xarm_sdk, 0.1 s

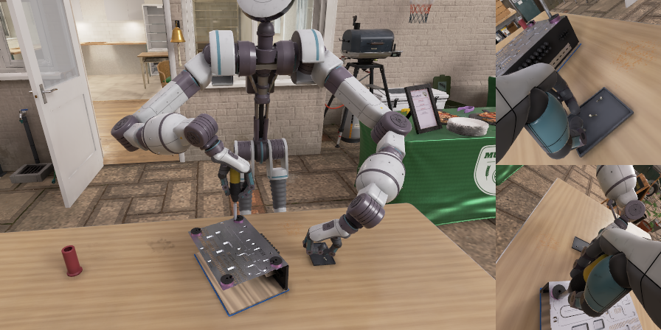R 503 -183 229, -2 -7 -100, 17 98 -8, 24, tips 21 34 152, 34 78 154, 8 80 154. L 625 99 22, -10 2 -100, 27 96 0, 0, tips 24 -44 133, 27 -71 135, 9 -54 93. Base. Camera 1485 -258 782, -90 11 -42, 13 99 -1
right.set_servo_cartesian([502.9, -183.1, 229.1, -175.6, -0.5, 169.8])
right.set_gripper_position(173)
right.move_thumb(20.8, 34.2, 152.5)
right.move_index(33.9, 77.7, 154.3)
right.move_middle(8.4, 79.9, 153.5)
left.set_servo_cartesian([625.0, 98.7, 21.8, -179.8, -5.7, 164.6])
left.set_gripper_position(0)
left.move_thumb(23.8, -44.4, 133.0)
left.move_index(27.3, -71.4, 135.2)
left.move_middle(8.5, -54.0, 93.2)
base.move(0.0, 0.0, 0.0)

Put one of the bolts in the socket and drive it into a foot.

right.set_servo_cartesian([502.7, -183.1, 225.4, -175.6, -0.7, 169.9])
right.set_gripper_position(69)
right.move_thumb(24.6, 65.2, 141.5)
right.move_index(31.3, 62.0, 149.0)
right.move_middle(7.6, 64.6, 147.4)
left.set_servo_cartesian([625.5, 98.7, 22.1, -179.8, -5.7, 164.6])
left.move_thumb(23.9, -44.9, 133.1)
left.move_index(27.3, -71.1, 135.1)
left.move_middle(8.7, -54.0, 92.5)
base.move(0.0, 0.1, 0.0)
